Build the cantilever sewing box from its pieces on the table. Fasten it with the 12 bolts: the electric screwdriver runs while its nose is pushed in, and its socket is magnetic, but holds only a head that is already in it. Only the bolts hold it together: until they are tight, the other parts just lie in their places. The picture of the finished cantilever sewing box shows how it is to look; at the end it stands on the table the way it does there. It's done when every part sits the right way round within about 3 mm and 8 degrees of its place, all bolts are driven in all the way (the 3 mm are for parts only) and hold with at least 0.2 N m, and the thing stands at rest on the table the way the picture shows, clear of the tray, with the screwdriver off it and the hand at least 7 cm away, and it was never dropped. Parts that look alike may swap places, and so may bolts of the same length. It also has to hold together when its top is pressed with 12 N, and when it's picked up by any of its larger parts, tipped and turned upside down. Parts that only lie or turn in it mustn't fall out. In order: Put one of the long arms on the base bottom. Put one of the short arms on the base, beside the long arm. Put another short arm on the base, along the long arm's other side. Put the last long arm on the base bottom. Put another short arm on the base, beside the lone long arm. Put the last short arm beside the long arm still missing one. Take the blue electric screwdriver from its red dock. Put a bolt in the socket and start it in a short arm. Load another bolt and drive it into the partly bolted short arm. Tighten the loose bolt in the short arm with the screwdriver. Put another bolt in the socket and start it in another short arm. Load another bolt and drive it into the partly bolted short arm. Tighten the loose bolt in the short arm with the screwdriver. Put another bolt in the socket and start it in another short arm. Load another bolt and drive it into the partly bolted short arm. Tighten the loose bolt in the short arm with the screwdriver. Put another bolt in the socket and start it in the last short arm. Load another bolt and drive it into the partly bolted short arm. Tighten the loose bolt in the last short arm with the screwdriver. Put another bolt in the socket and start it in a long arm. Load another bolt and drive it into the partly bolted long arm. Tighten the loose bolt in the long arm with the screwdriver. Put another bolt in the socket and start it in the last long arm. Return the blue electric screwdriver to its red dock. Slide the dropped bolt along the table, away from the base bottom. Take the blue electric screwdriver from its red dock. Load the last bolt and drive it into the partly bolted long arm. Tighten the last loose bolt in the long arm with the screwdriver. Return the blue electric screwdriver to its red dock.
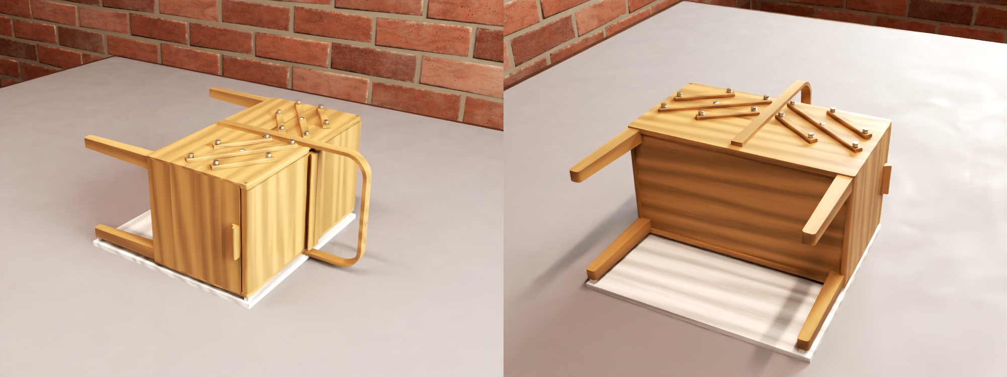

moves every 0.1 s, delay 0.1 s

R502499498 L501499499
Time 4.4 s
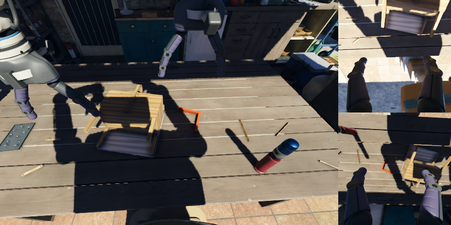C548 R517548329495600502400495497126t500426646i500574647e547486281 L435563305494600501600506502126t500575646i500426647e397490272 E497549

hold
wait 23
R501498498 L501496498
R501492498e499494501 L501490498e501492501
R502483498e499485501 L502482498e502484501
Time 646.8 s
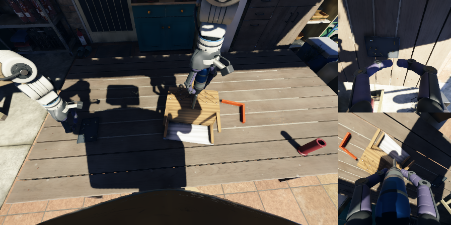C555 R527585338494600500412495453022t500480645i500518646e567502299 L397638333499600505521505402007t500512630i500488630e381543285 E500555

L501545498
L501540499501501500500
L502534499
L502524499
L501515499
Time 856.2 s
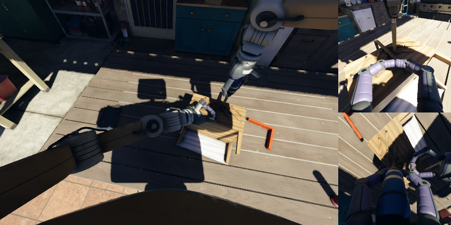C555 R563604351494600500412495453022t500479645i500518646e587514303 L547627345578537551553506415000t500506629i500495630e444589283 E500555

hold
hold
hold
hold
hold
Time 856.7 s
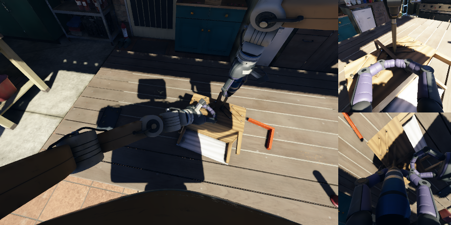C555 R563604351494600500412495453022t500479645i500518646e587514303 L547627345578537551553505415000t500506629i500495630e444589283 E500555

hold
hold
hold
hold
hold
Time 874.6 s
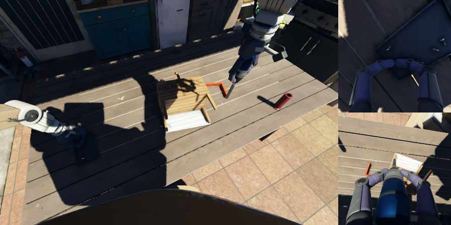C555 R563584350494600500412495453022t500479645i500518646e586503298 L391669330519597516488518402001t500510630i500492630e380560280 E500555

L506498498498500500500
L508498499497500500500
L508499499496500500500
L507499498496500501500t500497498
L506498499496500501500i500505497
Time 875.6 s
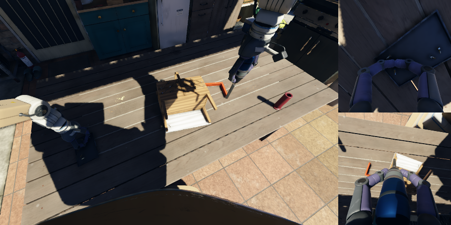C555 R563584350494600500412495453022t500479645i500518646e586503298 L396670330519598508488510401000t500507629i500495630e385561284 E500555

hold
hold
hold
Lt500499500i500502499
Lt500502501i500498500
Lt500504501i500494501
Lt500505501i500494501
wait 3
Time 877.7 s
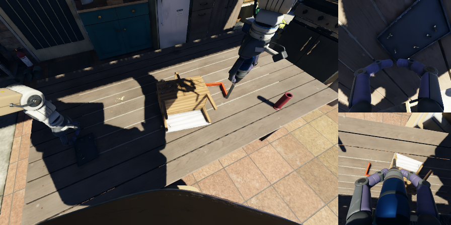C555 R563584350494600500412495453022t500479645i500518646e586503298 L385661331502600506486506401008t500513630i500488631e383554285 E500555

hold
hold
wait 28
L501499499i500499500
L504503498502499497500
L507508497504498493500t500501500
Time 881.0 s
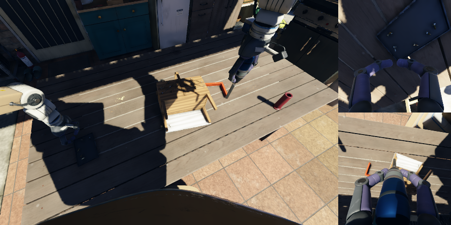C555 R563584350494600500412495453022t500479645i500518646e586503298 L385661331502600506485506401008t500513630i500488631e383554285 E500555

L509510495505497491500i500499500
L509510495506497491500
L509510496506498491500
L509509497505498492500
L506505498
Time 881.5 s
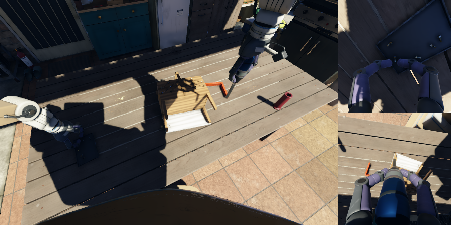C555 R563584350494600500412495453022t500479645i500518646e586503298 L390666330516598515492516402010t500514630i500487631e379558280 E500555

hold
hold
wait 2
L501499498
L501500498500500499500
L501501499
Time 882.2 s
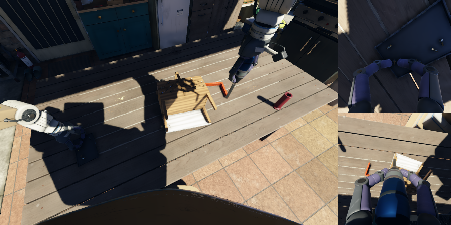C555 R563584350494600500412495453022t500479645i500518646e586503298 L390668330519597516493518402010t500514630i500487631e379560278 E500555

L501501499
L501501499
L501501499
L501498499
hold
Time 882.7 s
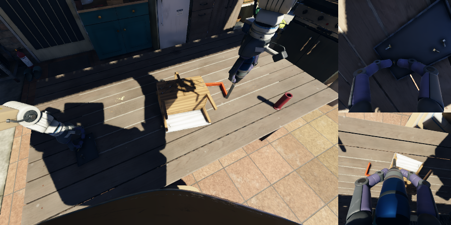C555 R563584350494600500412495453022t500479645i500518646e586503298 L390669330519597516493518402010t500513630i500487631e379560279 E500555

hold
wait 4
Lt500495500i500505500
hold
Lt500495500i500505500
Lt500496500i500506499
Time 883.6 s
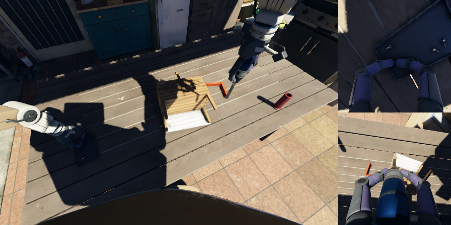C555 R563584350494600500412495453022t500479645i500518646e586503298 L390669330519597516493518402002t500510630i500491631e379560279 E500555

Lt500501499i500502498
Lt500499498i500505497
Li500505496
L501499499t500497498
Li500505498
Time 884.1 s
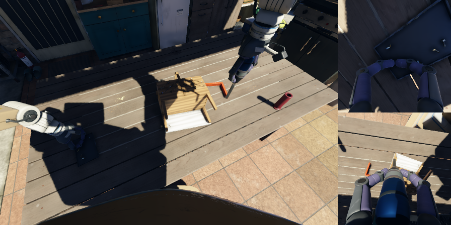C555 R563584350494600500412495453022t500479645i500518646e586503298 L390669330519597516493518402002t500510630i500492630e379560279 E500555

L503498498
L505498498499500500500
L507498499498500500500
L508498499497501500500
L508498499496501500500
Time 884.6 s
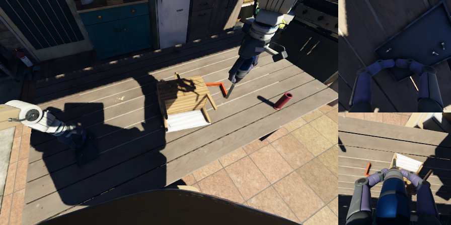C555 R563584350494600500412495453022t500479645i500518646e586503298 L392669330520597514493516402001t500510630i500492631e380561279 E500555

L507498499495500501500i500504498
L506498499496500501500
L503498499497500500500
L502498499499500500500
hold
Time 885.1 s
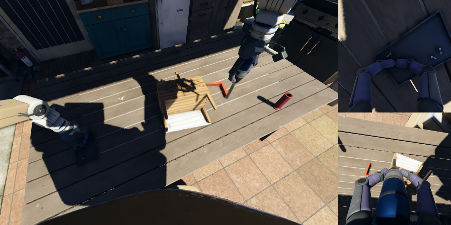C555 R563584350494600500412495453022t500479645i500518646e586503298 L395669330519598508492509401001t500510630i500492631e384561283 E500555

hold
hold
Li500503499
Lt500499500i500501500
Lt500501500i500499500
Lt500504500i500497500
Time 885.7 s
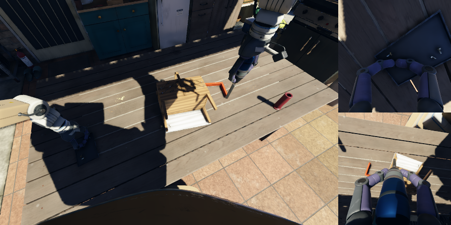C555 R563584350494600500412495453022t500479645i500518646e586503298 L395669330519598508492510401001t500510630i500492631e384561283 E500555

Lt500505500i500496500
Lt500503500i500495500
hold
hold
hold
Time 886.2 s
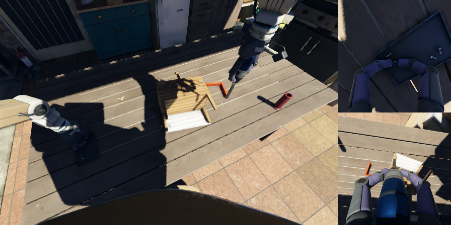C555 R563584350494600500412495453022t500479645i500518646e586503298 L395669330519598508492510401011t500514630i500487631e384561283 E500555

L498498499
L495498499t500499500i500501499
L496498499t500497499i500504498
Lt500496499i500505498
L501499498t500497499
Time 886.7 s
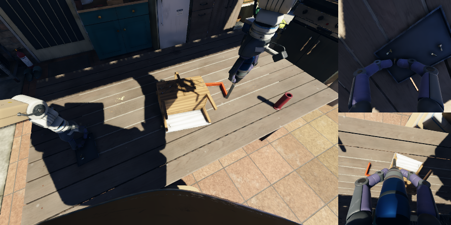C555 R563584350494600500412495453022t500479645i500518646e586503298 L393669330519598508492510401007t500512629i500489630e384561283 E500555

Lt500497501i500503501
Lt500497501i500503501
Lt500497501i500503501
Lt500496501i500504501
Lt500500499i500501500
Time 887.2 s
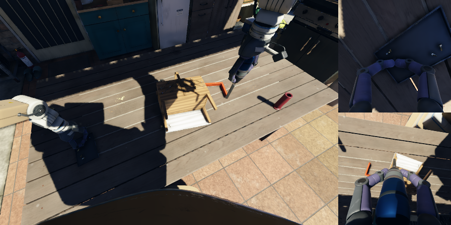C555 R563584350494600500412495453022t500479645i500518646e586503298 L393670330519598508492510401000t500507630i500493631e384561283 E500555

Lt500498498i500504497
Li500505497
Lt500497498
hold
hold
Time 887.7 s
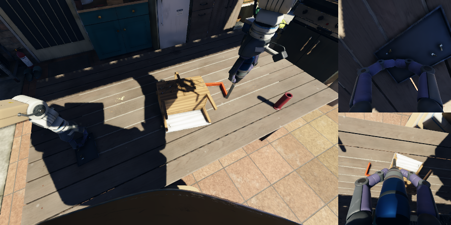C555 R563584350494600500412495453022t500479645i500518646e586503298 L393670330519598508492510401000t500508630i500494630e384561283 E500555

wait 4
R500498498 L501497499
R495498496 L501493499
R489498494 L501487498500500501500
R483498492 L501478498499499504500
R479498491e487496500 L502469499498497508500
R477499490 L509462498499495508500t500497499
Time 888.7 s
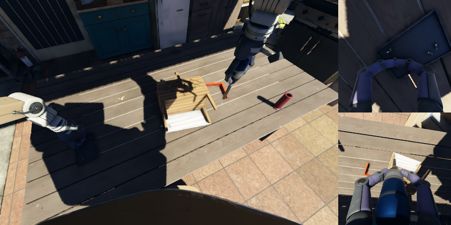C555 R557584348495600500412495453022t500479645i500518646e583502298 L393663329515599507493509401000t500508630i500494630e381556282 E500555

R477499490 L518459498500493507500
R477499489 L528466499503493500500i500505497
R478499490 L535478500505495493500
R477498489 L538485500506495488500e493497493
R477498489 L539486499505495487500
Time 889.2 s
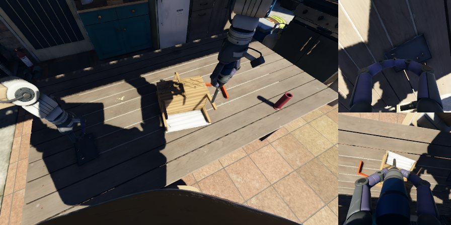C555 R546585344495600500412495453022t500479645i500518646e578502299 L403649330511599513503512401000t500507630i500494631e376550280 E500555

R477498489 L539486498506496486500
R478498490 L538487498506496486500
R478498490e483497499 L539487499506496486500
R479498491e482494497 L538487499506496486500
R481499492 L539487500506496486500
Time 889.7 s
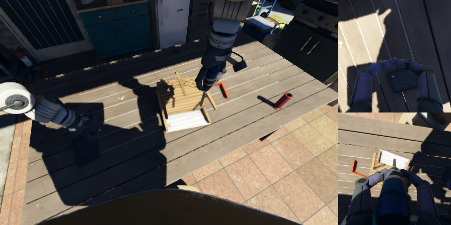C555 R534584340495600500412495453022t500479645i500518646e571502299 L423642330532592524515521403000t500507630i500494631e373550275 E500555

R485499493 L538487500505496486500
R492498495 L538487500505496485500
R498498497 L539487500505496485500
L538487499505496486500
L538487498505496486500
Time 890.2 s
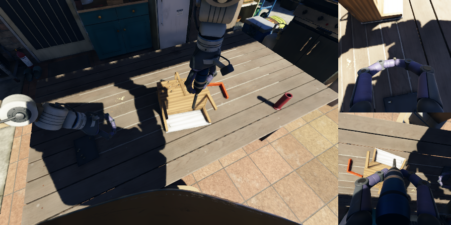C555 R527585338495600500412495453022t500479645i500518646e566501298 L443636331552578535527524407000t500507630i500494631e373555272 E500555

L538488498505497485500e504512500
Rt500522490 L538488499505497485500
L539488499505497485500
L540487498505497485500
L539487498505498486500
